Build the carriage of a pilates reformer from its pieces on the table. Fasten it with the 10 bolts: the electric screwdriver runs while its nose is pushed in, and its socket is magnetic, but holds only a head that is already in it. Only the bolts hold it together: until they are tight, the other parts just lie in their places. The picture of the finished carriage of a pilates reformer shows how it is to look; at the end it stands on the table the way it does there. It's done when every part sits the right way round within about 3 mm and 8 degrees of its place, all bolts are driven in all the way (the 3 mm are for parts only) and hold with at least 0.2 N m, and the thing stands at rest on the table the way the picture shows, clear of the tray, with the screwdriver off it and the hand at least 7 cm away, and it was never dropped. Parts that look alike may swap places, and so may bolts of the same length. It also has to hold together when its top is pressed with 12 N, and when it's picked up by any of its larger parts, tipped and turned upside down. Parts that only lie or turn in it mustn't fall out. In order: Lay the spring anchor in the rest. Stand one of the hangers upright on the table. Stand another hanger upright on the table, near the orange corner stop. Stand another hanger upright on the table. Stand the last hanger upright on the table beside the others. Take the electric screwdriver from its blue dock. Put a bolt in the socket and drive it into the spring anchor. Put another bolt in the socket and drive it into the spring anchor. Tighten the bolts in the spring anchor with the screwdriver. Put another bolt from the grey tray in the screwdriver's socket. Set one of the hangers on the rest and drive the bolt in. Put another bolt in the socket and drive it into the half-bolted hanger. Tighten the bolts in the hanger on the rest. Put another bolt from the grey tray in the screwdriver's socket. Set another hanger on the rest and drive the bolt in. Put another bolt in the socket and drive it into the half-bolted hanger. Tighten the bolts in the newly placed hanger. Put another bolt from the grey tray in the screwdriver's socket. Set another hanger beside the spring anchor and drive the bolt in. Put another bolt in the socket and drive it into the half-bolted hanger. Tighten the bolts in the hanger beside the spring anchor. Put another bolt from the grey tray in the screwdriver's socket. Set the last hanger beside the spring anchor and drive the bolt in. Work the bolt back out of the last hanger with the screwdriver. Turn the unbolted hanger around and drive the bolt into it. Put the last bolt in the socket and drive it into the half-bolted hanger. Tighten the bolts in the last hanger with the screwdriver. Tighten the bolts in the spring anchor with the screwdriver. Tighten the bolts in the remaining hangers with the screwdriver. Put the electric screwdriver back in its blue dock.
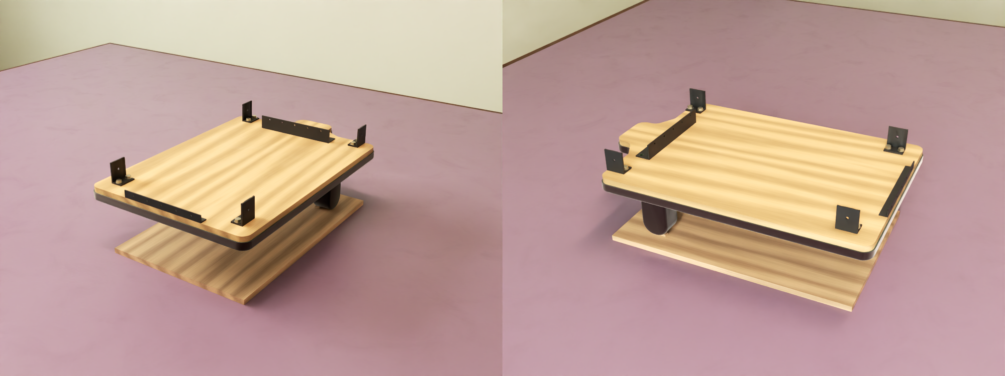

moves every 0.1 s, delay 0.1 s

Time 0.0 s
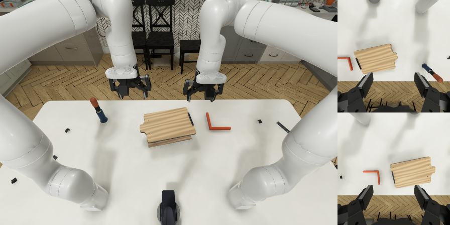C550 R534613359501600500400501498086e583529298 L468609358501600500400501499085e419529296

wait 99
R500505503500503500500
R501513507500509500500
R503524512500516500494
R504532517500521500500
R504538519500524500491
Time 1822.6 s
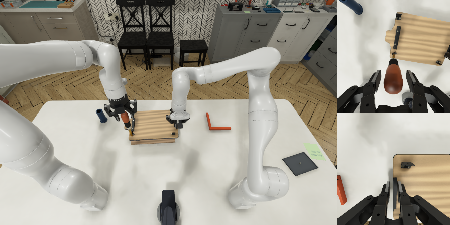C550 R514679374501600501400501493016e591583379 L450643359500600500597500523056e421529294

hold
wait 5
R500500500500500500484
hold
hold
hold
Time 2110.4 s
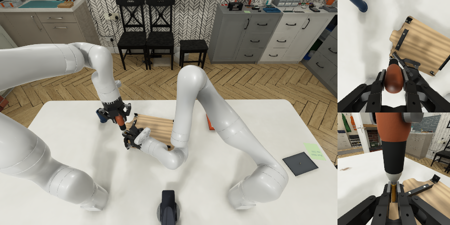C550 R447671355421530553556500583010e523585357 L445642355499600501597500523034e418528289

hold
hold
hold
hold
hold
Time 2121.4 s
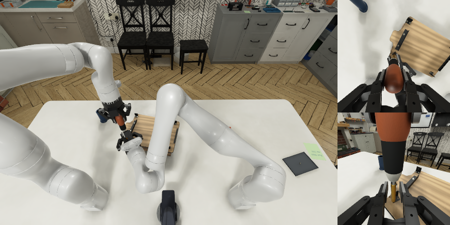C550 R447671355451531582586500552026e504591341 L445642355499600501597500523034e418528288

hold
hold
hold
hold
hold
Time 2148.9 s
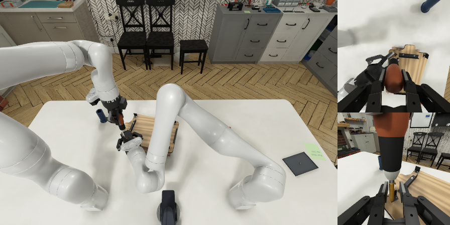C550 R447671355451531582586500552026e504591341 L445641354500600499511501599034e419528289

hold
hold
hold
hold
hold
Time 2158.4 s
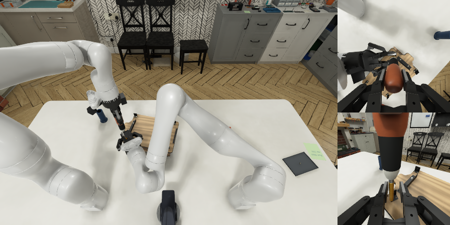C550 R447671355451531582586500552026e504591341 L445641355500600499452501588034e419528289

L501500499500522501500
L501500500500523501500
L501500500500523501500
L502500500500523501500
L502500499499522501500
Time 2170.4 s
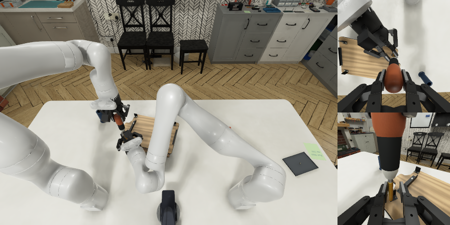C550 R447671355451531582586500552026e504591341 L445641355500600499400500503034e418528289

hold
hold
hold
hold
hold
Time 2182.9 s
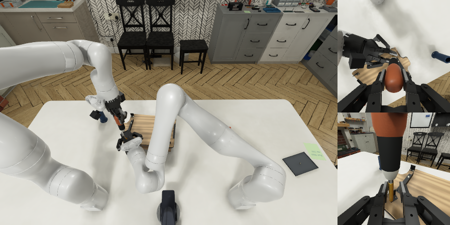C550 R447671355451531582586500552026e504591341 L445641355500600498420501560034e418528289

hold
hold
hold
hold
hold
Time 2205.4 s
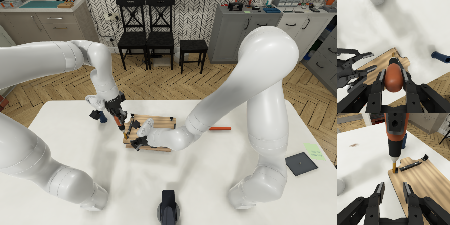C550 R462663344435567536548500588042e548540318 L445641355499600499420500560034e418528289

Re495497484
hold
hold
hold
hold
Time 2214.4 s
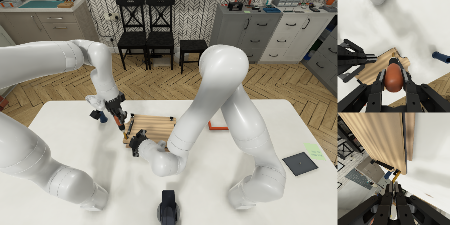C550 R460664342447559561471555422004e532551325 L445641355500600498420501560034e419528289

R491505506487520517500
R494508505488518516500
R495511503489516515500
R497515503490515514500
R498518502491515513500
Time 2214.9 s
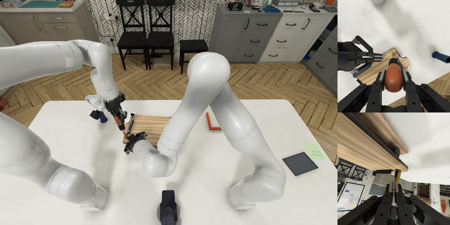C550 R455668345453559566429518432004e525557329 L445641355500600499420501560034e419528289

R499519501493513511500
R498515503496508507500
R497510506498503504500
R497506507
R498505506
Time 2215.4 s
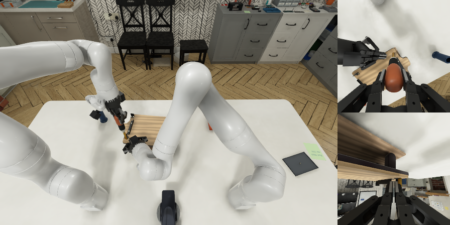C550 R454676347455558567417501444004e518566333 L445641355500600498420501560034e419528289

R496504505
R497504504
hold
hold
R500500500
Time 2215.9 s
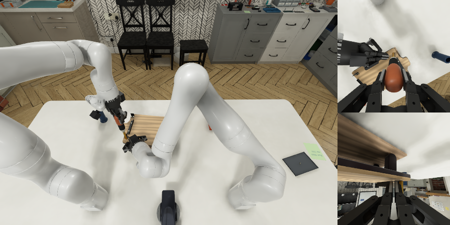C550 R453677349455558567417501443004e517568334 L445641355500600498420501560034e418528289

hold
hold
hold
hold
hold
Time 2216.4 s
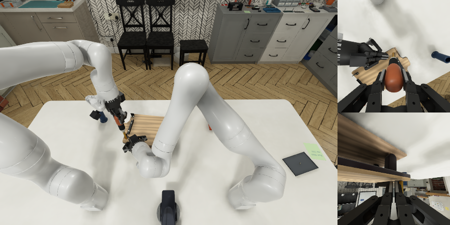C550 R453677349454558567418501443004e517568334 L445641355500600499420500560034e418528289

hold
hold
hold
hold
hold
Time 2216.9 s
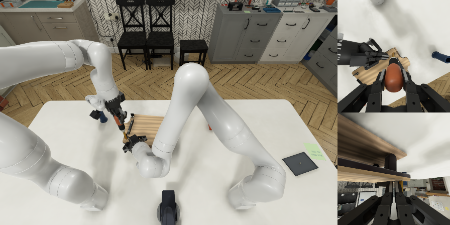C550 R453677349454558567418501443004e517568334 L445641355500600499420501560034e419528289

hold
hold
hold
hold
hold
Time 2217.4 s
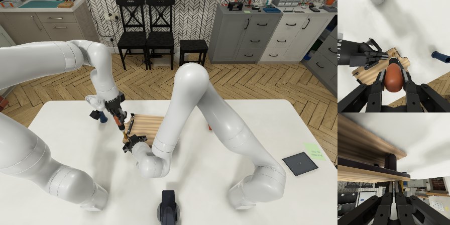C550 R453677349454558567418501443004e517568334 L445641355500600499420501560034e418528289

hold
hold
hold
hold
hold
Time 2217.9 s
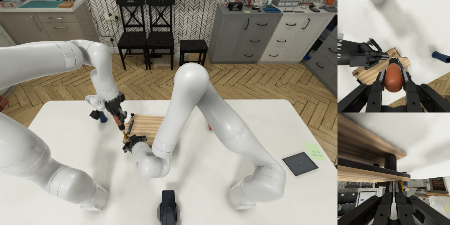C550 R453677349454558567418501443004e517568334 L445641355500600499420501560034e419528289

hold
hold
hold
hold
hold
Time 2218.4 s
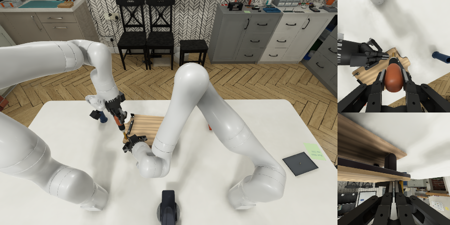C550 R453677349454558567418501443004e517568334 L445641355500600498420501560034e419528289

hold
hold
hold
hold
hold
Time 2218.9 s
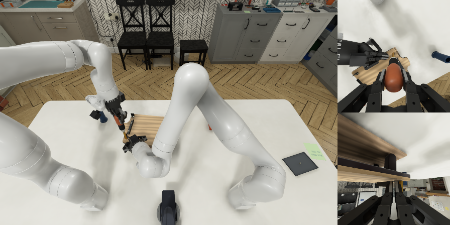C550 R453677349454558567418501443004e517568334 L445641355500600499420500560034e418528289

hold
hold
hold
hold
hold
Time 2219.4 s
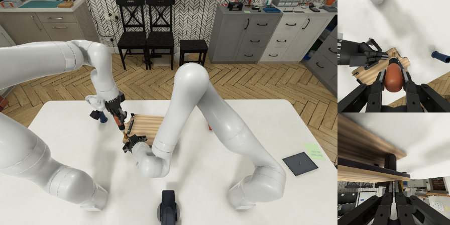C550 R453677349454558567418501443004e517568334 L445641355500600499420500560034e418528289

hold
hold
hold
hold
hold
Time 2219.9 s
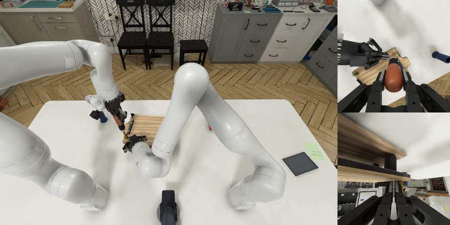C550 R453677349454558567418501443004e517568334 L445641355500600499420501560034e418528289

hold
hold
hold
hold
hold
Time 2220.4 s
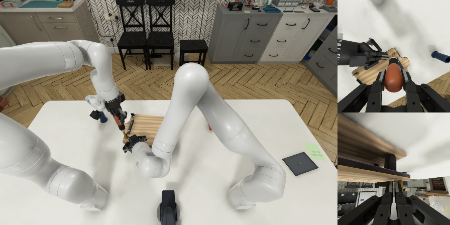C550 R453677349454558567418501443004e517568334 L445641355500600499420501560034e418528289

hold
hold
hold
hold
hold
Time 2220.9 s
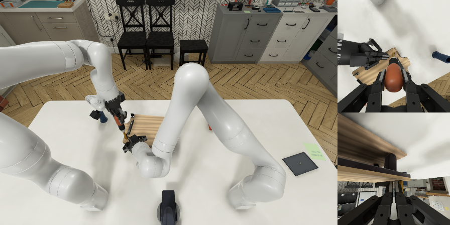C550 R453677349454558567418501443004e517568334 L445641355500600498420501560034e419528289

hold
hold
hold
hold
hold
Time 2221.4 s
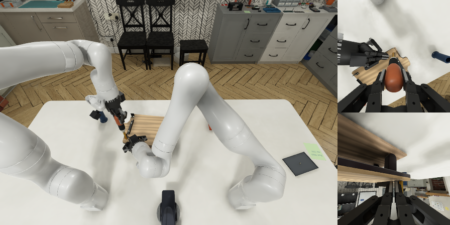C550 R453677349454558567418501443004e517568334 L445641355500600499420500560034e418528289

hold
hold
hold
hold
hold
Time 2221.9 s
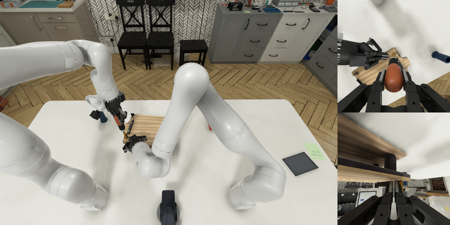C550 R453677349454558567418501443004e517568334 L445641355500600499420500560034e418528289

hold
hold
hold
hold
hold
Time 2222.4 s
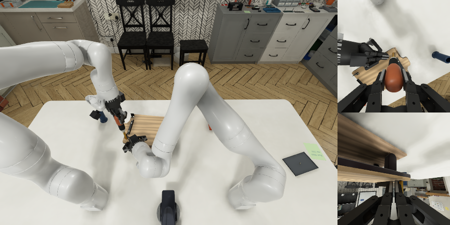C550 R453677349454558567418501443004e517568334 L445641355500600499420501560034e418528289

hold
hold
L500500500
L500501500
L500501500
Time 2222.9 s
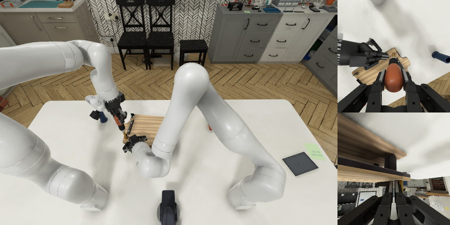C550 R453677349454558567418501443004e517568334 L445641355500600499420501560034e418528289

L500502501
hold
hold
hold
hold
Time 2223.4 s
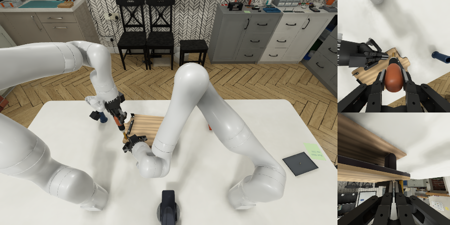C550 R453677349454558567418501443004e517568334 L445641355500600499420500560034e418528289

hold
hold
hold
hold
hold
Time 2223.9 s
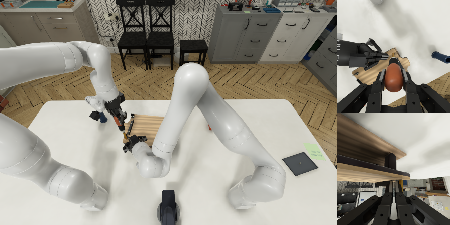C550 R453677349454558567418501443004e517568334 L445641355500600499420500560034e418528289

hold
hold
hold
hold
hold
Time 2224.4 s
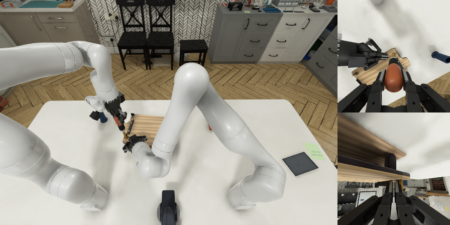C550 R453677349454558567418501443004e517568334 L445641355500600499420500560034e418528289

hold
hold
hold
hold
hold
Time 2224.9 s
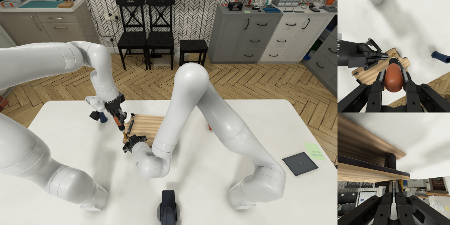C550 R453677349454558567418501443004e517568334 L445641355500600499420500560034e418528289

hold
hold
hold
hold
hold
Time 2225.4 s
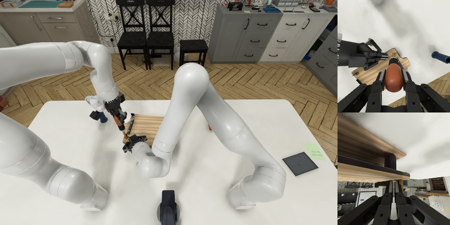C550 R453677349454558567418501443004e517568334 L445641355500600499420500560034e418528289

hold
hold
hold
hold
hold
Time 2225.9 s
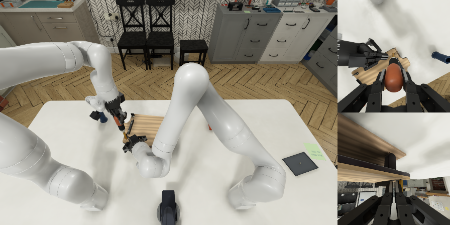C550 R453677349454558567418501443004e517568334 L445641355500600499420500560034e418528289

hold
hold
hold
hold
hold
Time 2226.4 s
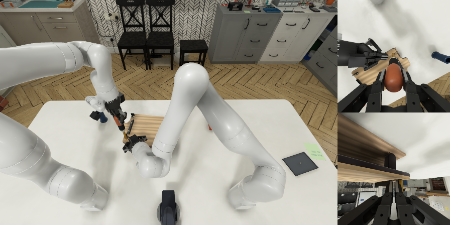C550 R453677349454558567418501443004e517568334 L445642355500600499420500560034e418528289

hold
hold
hold
hold
hold
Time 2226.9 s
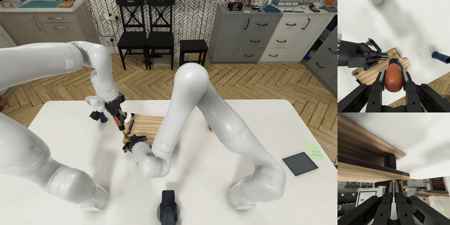C550 R453677349454558567418501443004e517568334 L445642355500600499420500560034e418528289

hold
hold
hold
hold
hold
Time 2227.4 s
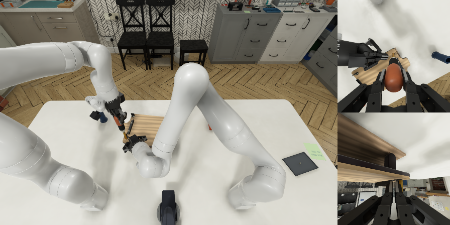C550 R453677349454558567418501443004e517568334 L445642355500600499420500560034e418528289

hold
hold
hold
hold
hold
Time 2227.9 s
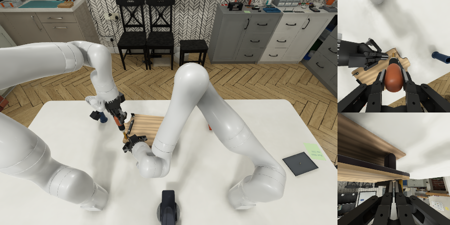C550 R453677349454558567418501443004e517568334 L445642355500600499420500560034e418528289

hold
hold
hold
hold
hold
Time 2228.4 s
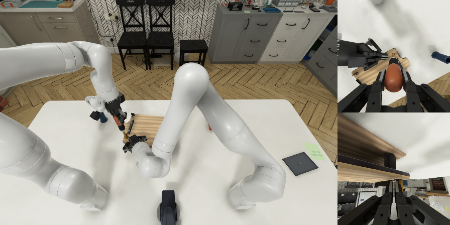C550 R453677349454558567418501443004e517568334 L445642355500600499420500560034e418528289

hold
hold
hold
hold
hold
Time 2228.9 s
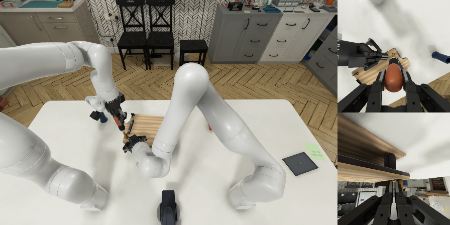C550 R453677349454558567418501443004e517568334 L445642355500600499420500560034e418528289

hold
hold
hold
hold
hold
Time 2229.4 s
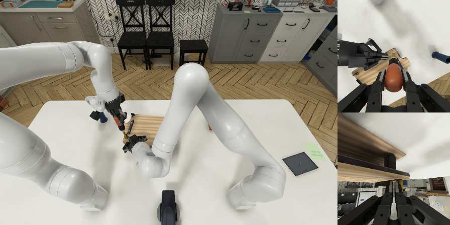C550 R453677349454558567418501443004e517568334 L445642355500600499420500560034e418528289

hold
hold
hold
hold
hold
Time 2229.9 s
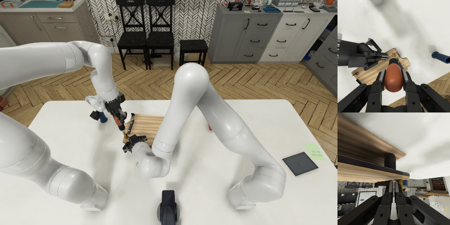C550 R453677349454558567418501443004e517568334 L445642355500600499420500560034e419528289

hold
hold
hold
hold
hold
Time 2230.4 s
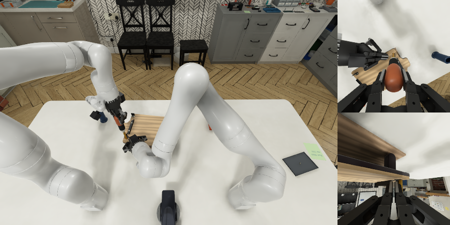C550 R453677349454558567418501443004e517568334 L445642355500600499420500560034e419528289

hold
hold
hold
hold
hold
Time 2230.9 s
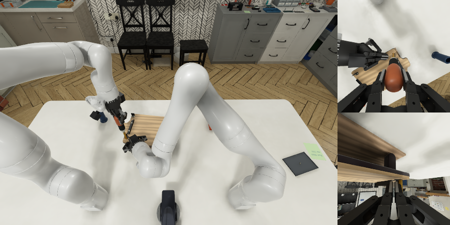C550 R453677349454558567418501443004e517568334 L445642355500600499420500560034e419528289

hold
hold
hold
hold
hold
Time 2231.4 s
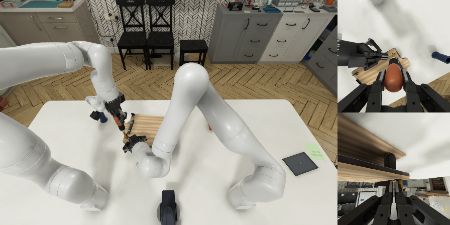C550 R453677349454558567418501443004e517568334 L445642355500600499420500560034e419528289

hold
hold
hold
hold
hold
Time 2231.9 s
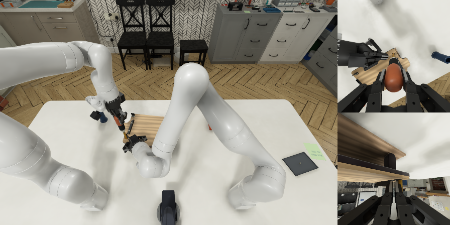C550 R453677349454558567418501443004e517568334 L445642355500600499420500560034e419528289

hold
L501500500499500500515
L501500500499500500512
hold
hold
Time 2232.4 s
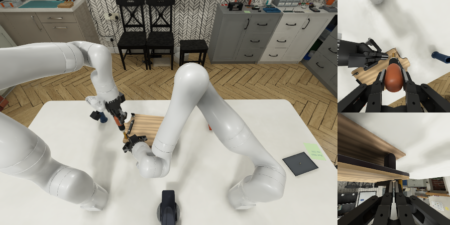C550 R453677349454558567418501443004e517568334 L445642355500600499420500560034e419528289

hold
hold
hold
hold
hold
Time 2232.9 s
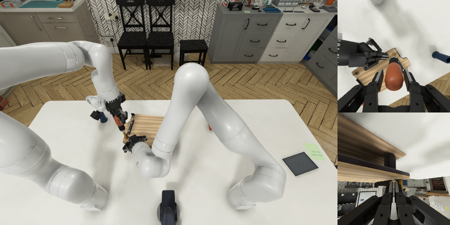C550 R453677349454558567418501443004e517568334 L445642355500600499420500560046e419528290

hold
hold
hold
hold
hold
